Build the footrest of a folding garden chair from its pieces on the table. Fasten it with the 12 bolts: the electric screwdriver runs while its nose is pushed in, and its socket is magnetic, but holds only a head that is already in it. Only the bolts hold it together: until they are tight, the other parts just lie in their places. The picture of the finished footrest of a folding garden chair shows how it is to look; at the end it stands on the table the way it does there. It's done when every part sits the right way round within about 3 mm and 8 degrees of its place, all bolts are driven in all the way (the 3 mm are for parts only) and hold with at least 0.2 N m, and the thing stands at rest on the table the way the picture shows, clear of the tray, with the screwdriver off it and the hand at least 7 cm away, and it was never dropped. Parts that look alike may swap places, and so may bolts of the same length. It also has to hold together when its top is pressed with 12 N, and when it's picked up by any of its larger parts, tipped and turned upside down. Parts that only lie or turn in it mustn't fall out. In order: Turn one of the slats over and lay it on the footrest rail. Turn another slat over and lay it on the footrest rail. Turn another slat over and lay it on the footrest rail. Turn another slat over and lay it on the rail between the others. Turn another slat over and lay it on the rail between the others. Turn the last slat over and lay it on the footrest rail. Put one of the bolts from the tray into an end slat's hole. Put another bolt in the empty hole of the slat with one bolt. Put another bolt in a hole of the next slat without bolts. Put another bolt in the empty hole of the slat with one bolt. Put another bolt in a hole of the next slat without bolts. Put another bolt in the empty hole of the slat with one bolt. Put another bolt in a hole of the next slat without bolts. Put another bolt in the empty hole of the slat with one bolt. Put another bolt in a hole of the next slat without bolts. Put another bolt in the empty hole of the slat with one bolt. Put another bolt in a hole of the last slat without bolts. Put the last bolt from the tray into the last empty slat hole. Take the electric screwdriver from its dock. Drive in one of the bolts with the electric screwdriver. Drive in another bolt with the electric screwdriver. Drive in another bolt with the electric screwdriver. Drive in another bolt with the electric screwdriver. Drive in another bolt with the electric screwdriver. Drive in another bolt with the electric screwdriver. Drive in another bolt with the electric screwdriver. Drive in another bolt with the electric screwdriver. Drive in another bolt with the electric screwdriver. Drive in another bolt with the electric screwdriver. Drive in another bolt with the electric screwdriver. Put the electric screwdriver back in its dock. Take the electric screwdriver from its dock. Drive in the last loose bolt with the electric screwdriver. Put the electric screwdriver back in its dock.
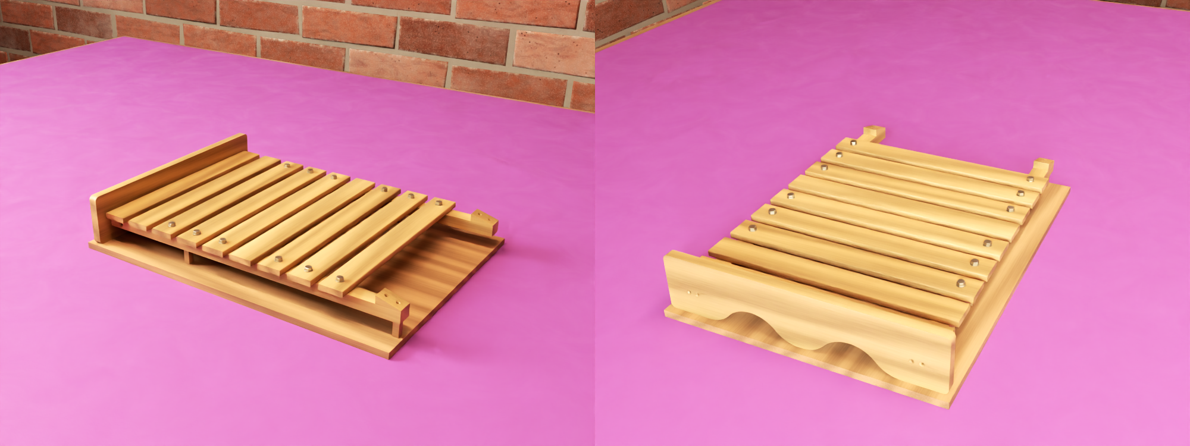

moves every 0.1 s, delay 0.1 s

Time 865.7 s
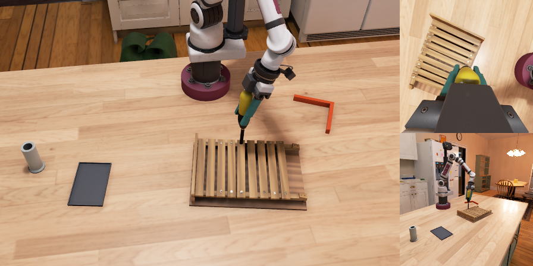C548 R527713458466593491472499596034

hold
hold
hold
hold
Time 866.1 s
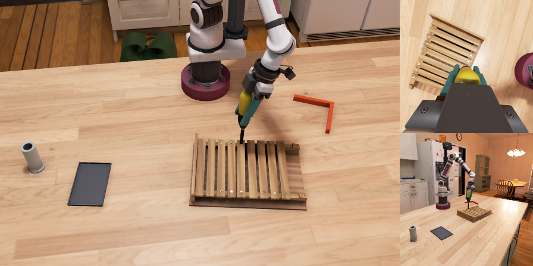C548 R527713458466593491472499596034

hold
hold
R499502500
R500500500
R500499499501500501500
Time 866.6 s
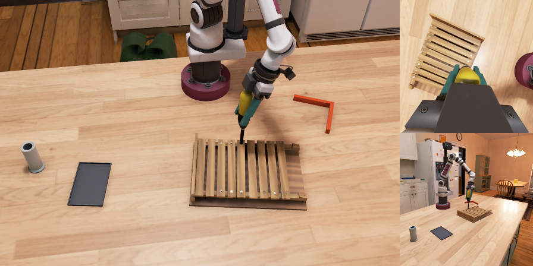C548 R527713458466593491473499596034

R501499497503500501500
R501500494506500502500
R502501491508500502500
R503501489509500503500
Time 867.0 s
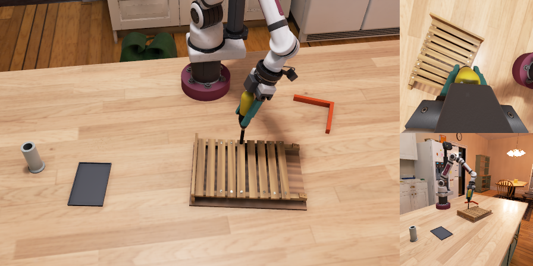C548 R528712456464593496473494596034

R503501489510500503500
R503502489510499503500
R503502489509499503500
R503502489509500503500
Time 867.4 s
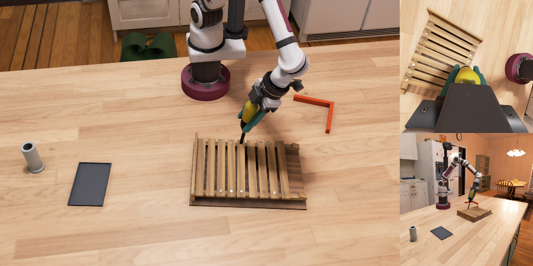C548 R529713452460591512473476593034

R503502489509500503500
R502502491507499502500
R502502494505499501500
R501500497503500501500
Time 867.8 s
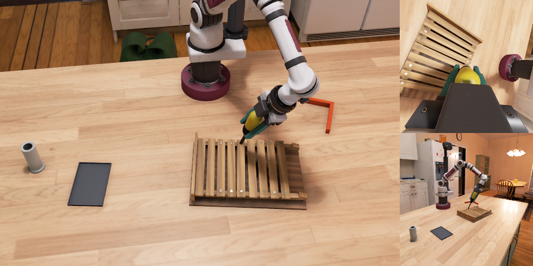C548 R530714448456586525475462589034

R500497498
R500494500499500500500
R500493503497500499500
R500492503497500499500
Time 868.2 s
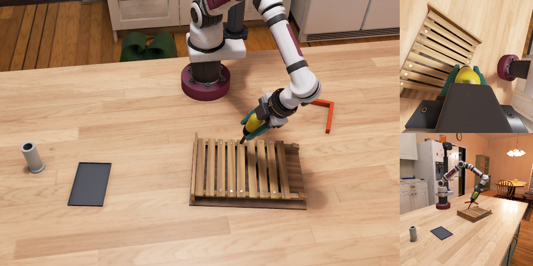C548 R530713447455586527475460588034

R500490501497500499500
R502489501495500499500
R504487502493500498500
R509488505490500497500
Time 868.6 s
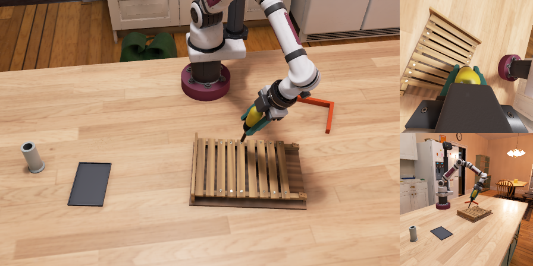C548 R530709448457588521474466590034

R515491509487500496500
R517493511486500496500
R516494511487500496500
R514495510490500497500
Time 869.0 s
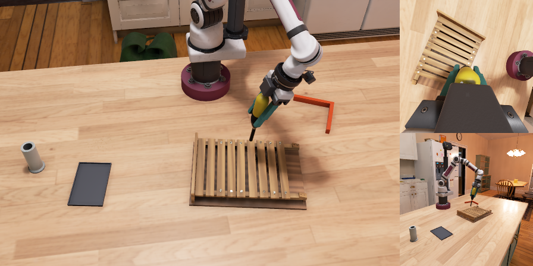C548 R536705451461592503472485595034

R512496509492500497500
R509497507495500498500
R507497505498500499500
R505498503
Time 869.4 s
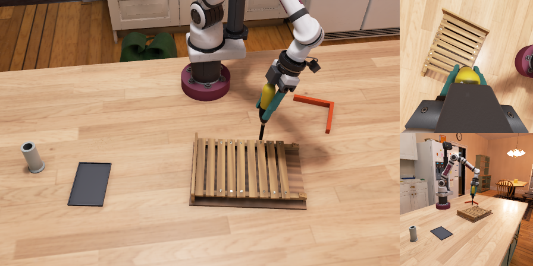C548 R541704455465593491472499596034

hold
R500499501
hold
R500499500
hold
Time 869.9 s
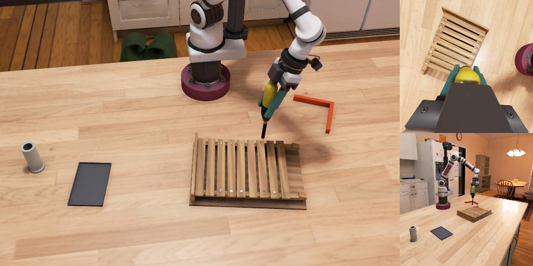C548 R542703456465593491472499596034

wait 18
R499501502498500499500
R498505506496500498500
R496508509494500497500
R495511512493501497500
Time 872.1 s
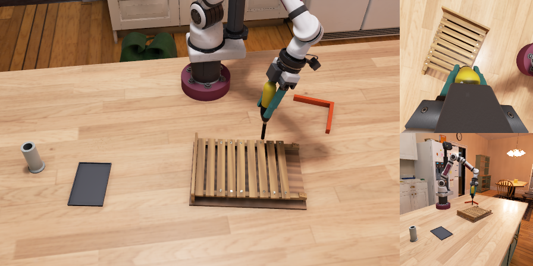C548 R542705457467593488472503596034

R496510512493501497500
R497507509495500497500
R498505506497500498500
R499504502
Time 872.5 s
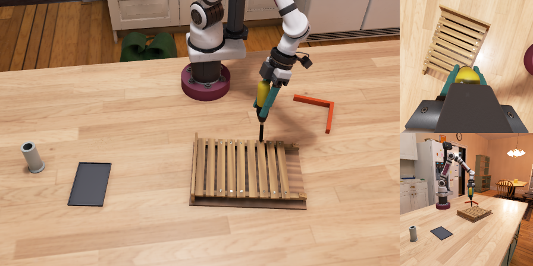C548 R540709461471593478473514595034

R500504500
R500504499
R499504499500500500500
R499504500
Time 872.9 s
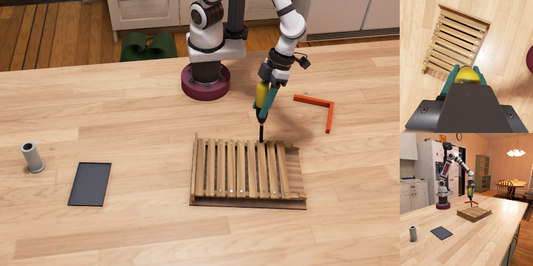C548 R540711462472593477473515595034

hold
hold
R500502498502500502500
R501501496504500503500
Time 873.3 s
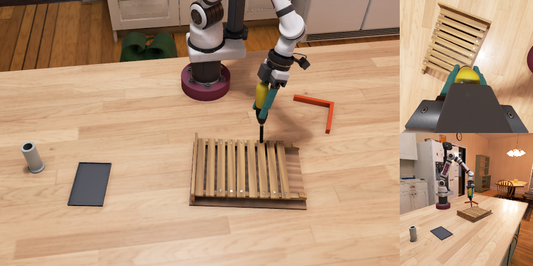C548 R540712462472593477473515595034

R501501494505500503500
R502501493507500503500
R503501493507500503500
R502502494506500503500
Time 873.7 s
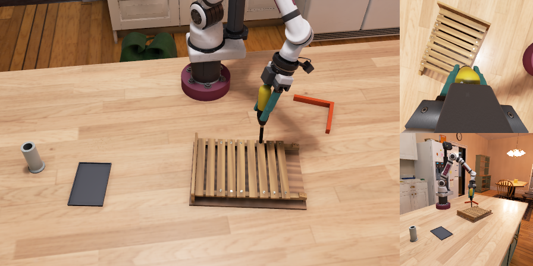C548 R541711459468594485472506596034

R501502496
R500503498501500501500
R500504499
hold
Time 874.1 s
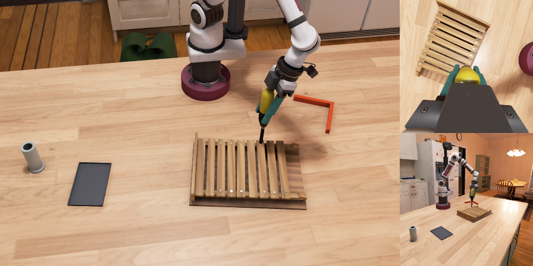C548 R542711458466593491473500596034

hold
R499503500
hold
hold
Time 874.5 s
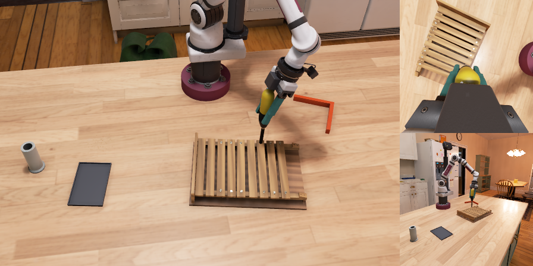C548 R542712458466593491473500596034

R500503499
hold
hold
R499504500
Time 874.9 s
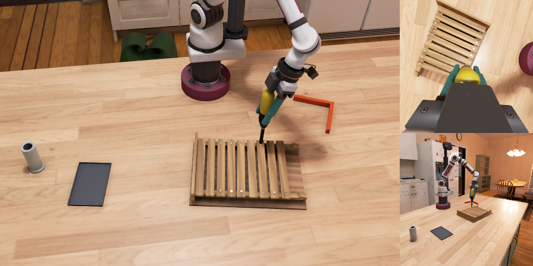C548 R542712457465593491473499596034

R499505500
R499505500
R499506500
R499507500
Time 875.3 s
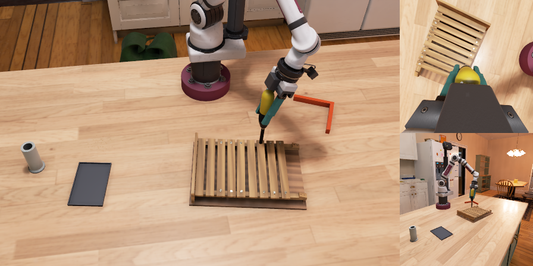C548 R542712458466593491473500596034

hold
hold
hold
hold
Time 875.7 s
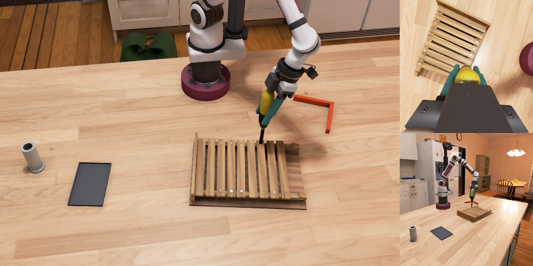C548 R542712458465593490473500596034

hold
hold
hold
hold
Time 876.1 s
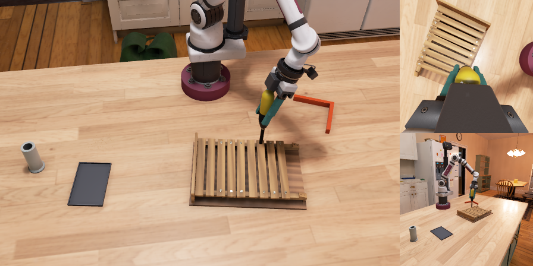C548 R542712458466593490473500596034

hold
hold
hold
hold
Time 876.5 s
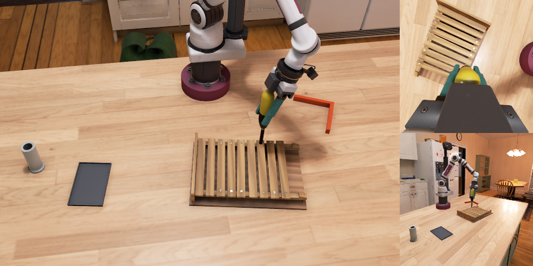C548 R542713458466593491472500596034

hold
hold
hold
hold
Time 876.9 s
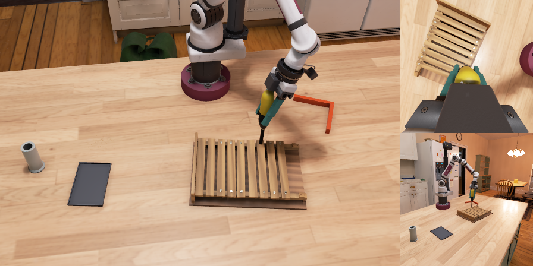C548 R542713458466593490473500596034

hold
hold
hold
R499504499
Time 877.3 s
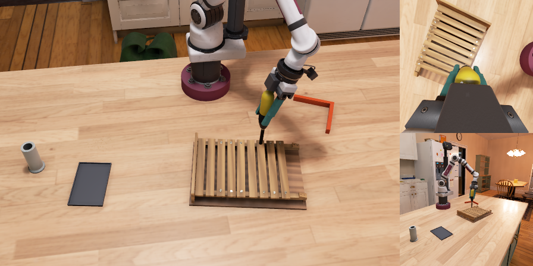C548 R542713458466593491472500596034

hold
R499505500
hold
hold
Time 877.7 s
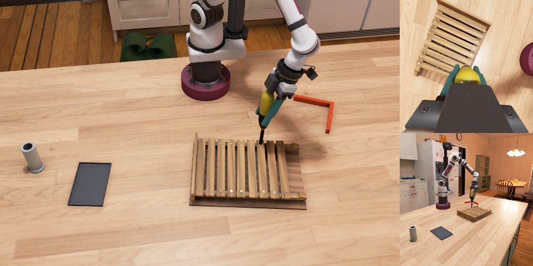C548 R542713458466593491472499596034

hold
hold
hold
hold
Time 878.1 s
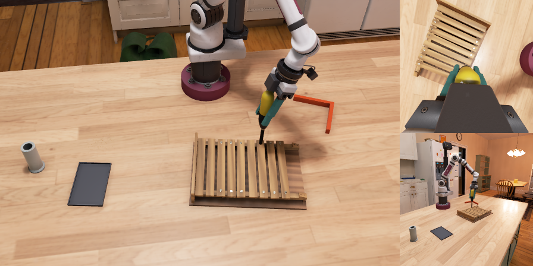C548 R542713458466593491473500596034

hold
hold
hold
hold
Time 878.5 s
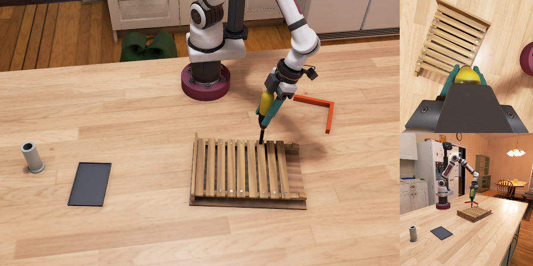C548 R542713458466593491473500596034

R499503500
R500500500
R500499499501500501500
R501499497503500501500
